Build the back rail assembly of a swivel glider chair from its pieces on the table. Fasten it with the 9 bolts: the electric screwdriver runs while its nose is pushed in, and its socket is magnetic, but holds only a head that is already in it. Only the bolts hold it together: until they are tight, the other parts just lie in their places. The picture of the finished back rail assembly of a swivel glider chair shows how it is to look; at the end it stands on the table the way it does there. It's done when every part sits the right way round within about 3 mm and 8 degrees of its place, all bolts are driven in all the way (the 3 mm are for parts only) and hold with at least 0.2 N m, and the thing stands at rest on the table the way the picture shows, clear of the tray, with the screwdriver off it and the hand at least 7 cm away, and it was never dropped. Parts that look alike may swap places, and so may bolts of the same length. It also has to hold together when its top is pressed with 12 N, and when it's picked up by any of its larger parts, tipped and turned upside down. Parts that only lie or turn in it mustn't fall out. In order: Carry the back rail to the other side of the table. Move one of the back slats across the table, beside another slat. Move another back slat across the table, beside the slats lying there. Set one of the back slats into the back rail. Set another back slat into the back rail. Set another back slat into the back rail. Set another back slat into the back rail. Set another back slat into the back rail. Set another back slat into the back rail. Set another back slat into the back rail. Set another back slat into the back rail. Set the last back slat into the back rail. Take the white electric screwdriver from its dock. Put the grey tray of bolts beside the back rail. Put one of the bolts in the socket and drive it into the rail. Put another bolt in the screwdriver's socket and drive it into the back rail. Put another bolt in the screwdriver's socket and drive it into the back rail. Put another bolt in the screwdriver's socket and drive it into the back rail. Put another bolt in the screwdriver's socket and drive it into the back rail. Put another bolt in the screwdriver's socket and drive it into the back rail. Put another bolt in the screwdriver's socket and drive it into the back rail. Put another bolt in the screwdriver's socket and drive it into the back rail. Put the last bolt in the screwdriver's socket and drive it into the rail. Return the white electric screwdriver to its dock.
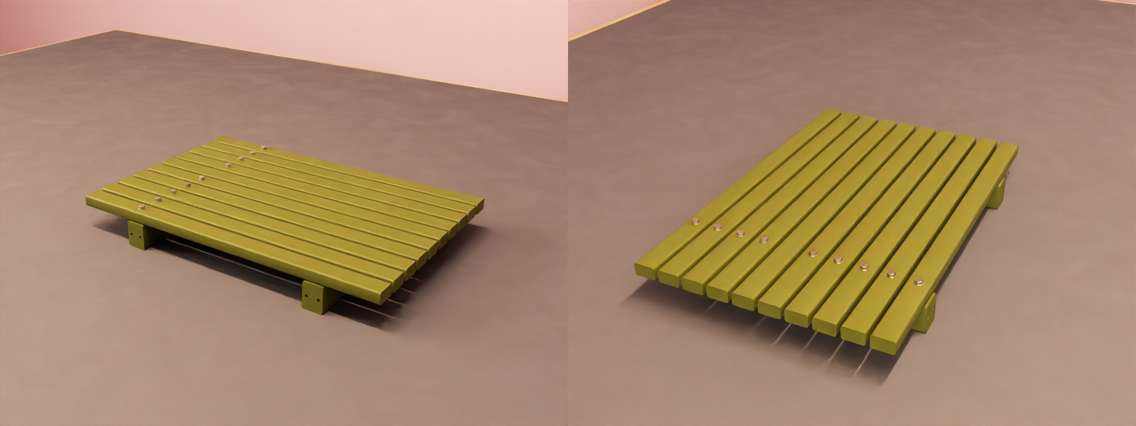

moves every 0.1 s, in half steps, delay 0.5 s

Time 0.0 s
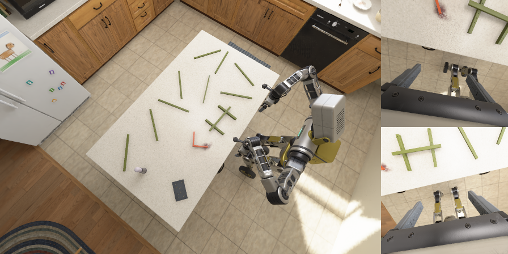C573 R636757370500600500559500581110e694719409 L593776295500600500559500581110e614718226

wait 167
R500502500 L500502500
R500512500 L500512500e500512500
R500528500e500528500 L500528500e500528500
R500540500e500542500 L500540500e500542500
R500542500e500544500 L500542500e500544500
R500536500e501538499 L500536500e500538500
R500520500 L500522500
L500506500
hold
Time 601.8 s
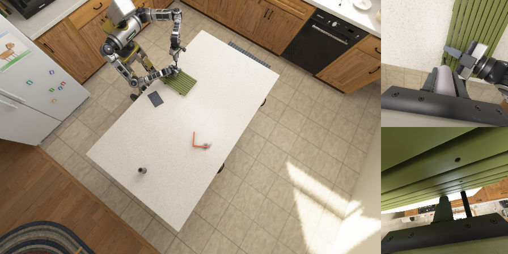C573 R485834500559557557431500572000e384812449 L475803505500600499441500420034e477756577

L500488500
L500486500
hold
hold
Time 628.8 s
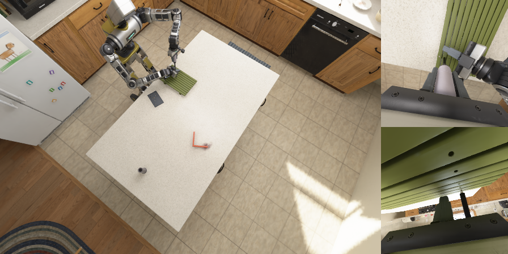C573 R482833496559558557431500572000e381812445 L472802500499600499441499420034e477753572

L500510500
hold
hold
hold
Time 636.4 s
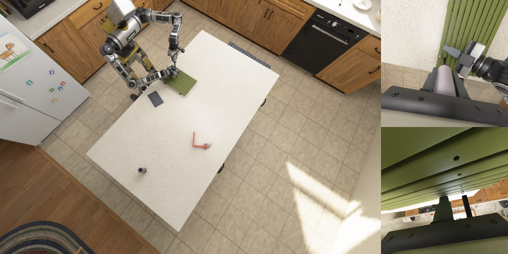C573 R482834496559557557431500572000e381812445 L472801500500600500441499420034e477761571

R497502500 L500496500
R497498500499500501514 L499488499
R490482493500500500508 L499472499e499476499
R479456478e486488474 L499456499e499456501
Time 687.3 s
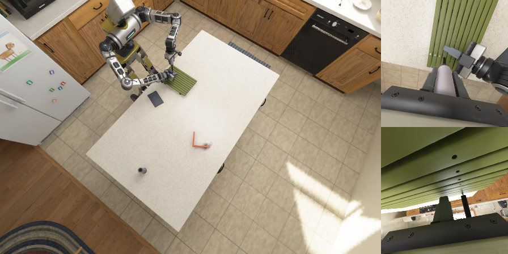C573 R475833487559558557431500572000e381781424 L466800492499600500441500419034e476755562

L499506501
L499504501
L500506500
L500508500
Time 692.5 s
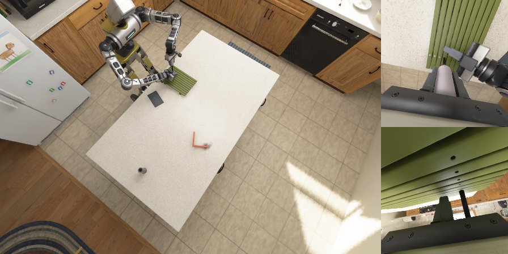C573 R475833487559558557431500572000e381781424 L466804492500600500441500419034e476757563

hold
hold
L500508500
hold
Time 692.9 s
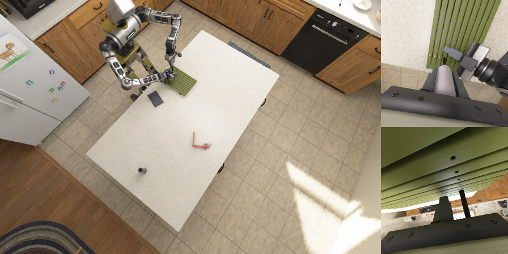C573 R475833487559558557431500572000e381781424 L466804492500600500441500419034e476757563

hold
hold
hold
hold
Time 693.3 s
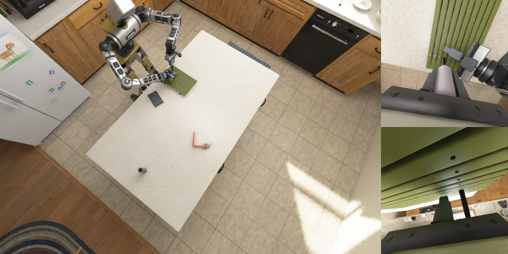C573 R475833487559558557431500572000e381781424 L466804492500600500442500419034e476757563

Le500522500
hold
hold
hold
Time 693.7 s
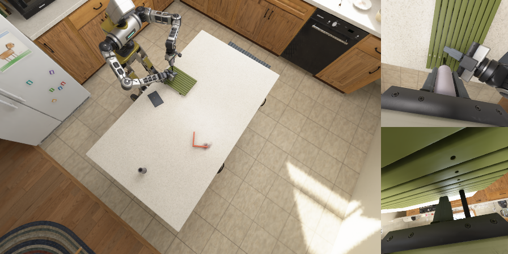C573 R475833487559558557431500572000e381781424 L466804492500600500441500419034e476757563

hold
L500510500
hold
hold
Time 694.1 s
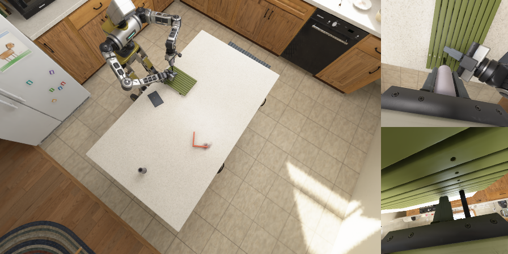C573 R475833487559558557431500572000e381782423 L466804492500600500441500419034e476760562

L500510500
hold
hold
hold
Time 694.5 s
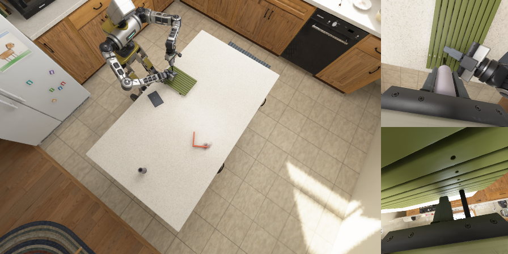C573 R475833487559558557431500572000e381782423 L466804492500600500441500419034e476760562

hold
hold
hold
hold
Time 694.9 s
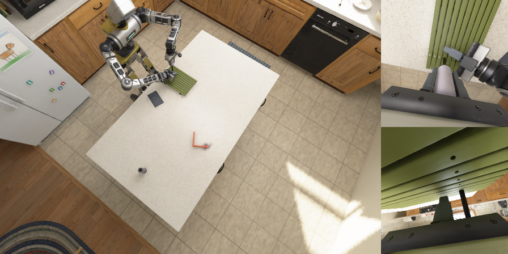C573 R475833487559558557431500572000e381782423 L466804492500600500441500419034e476760562

hold
hold
hold
hold
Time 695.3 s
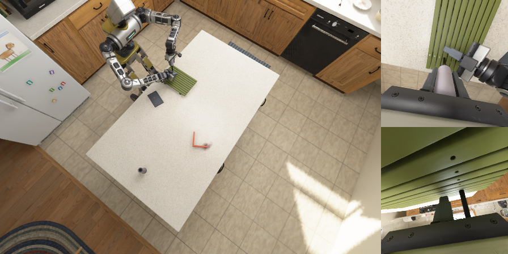C573 R475833487559558557431500572000e381782423 L466804492500600500441500419034e476760562

hold
hold
hold
hold
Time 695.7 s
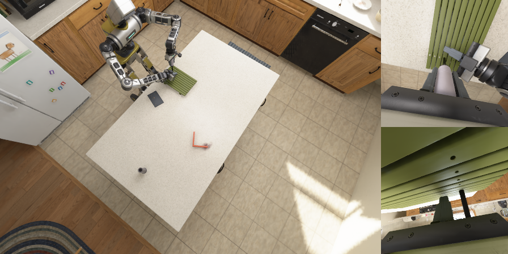C573 R475833487559558557431500572000e381782423 L466804492500600500441500419034e476760562

hold
hold
hold
hold
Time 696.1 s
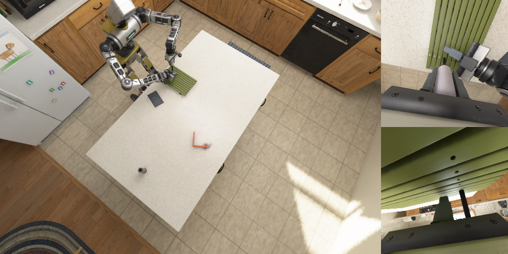C573 R475833487559558557431500572000e381782423 L466804492500600500441500419034e476760562

hold
hold
R501504499
R503508500
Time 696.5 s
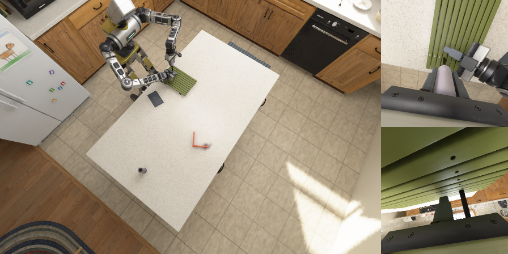C573 R475833487559558557431500572000e381782423 L466804492500600500441500419034e476760562

R501508501 L500506500
R500506500 L500500500
L500496497
L500494497
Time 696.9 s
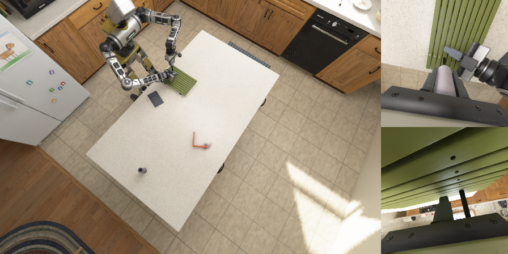C573 R475833487559558557431500572000e381782423 L466804492500600500441500419034e476760562

L499490499
L499482501
R499504499 L499480501
hold
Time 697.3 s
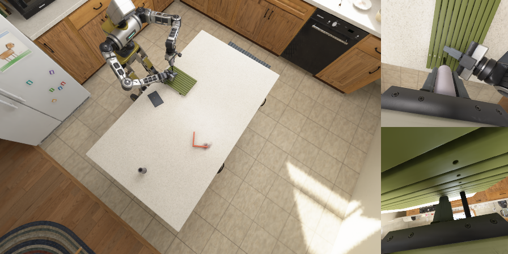C573 R475834487559557557431500572000e381783424 L466803492500600500441500419034e476759562

hold
hold
hold
hold
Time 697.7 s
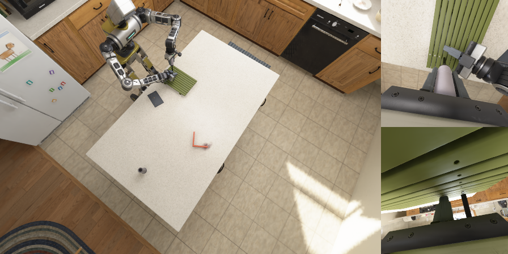C573 R475834487559557557431500572000e381783424 L466801492500600500441500419034e476758562

hold
hold
hold
hold
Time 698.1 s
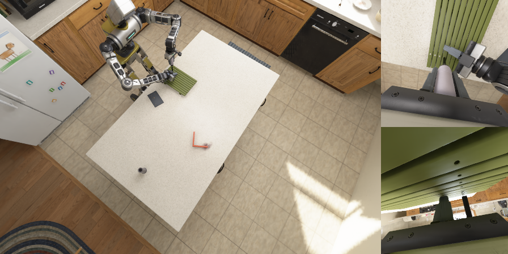C573 R476834487559557557431500572000e381783424 L466801492500600500441500419034e476758562

hold
hold
hold
R500502500 L500494500
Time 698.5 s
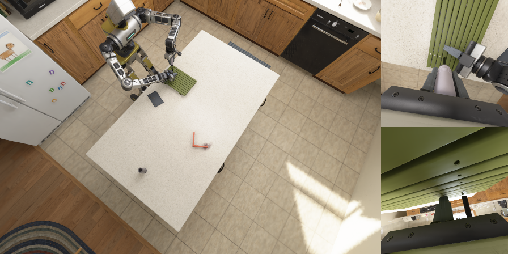C573 R476834487559557557431500572000e381783424 L466801492500600500441500419034e476758562

R500496500500500503514 L500486500
R489480491500500503510 L499470499
R475458480500500500500 L499454499
R465450467490492496500 L497444491e494458491
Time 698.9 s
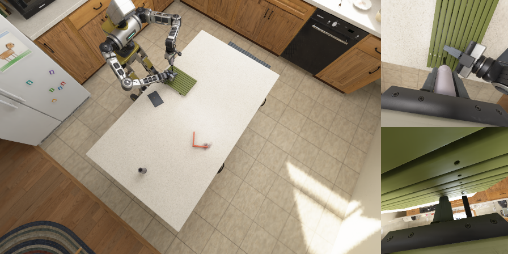C573 R476834487559557557431500572000e381783424 L466801492500600500441500419034e476758562

R460454458479482493500 L495442483e492446483
R457470456463468488500 L493442473
R454490455448454484500 L496444470499502499500e482448473
R454504455441446482500 L496450470
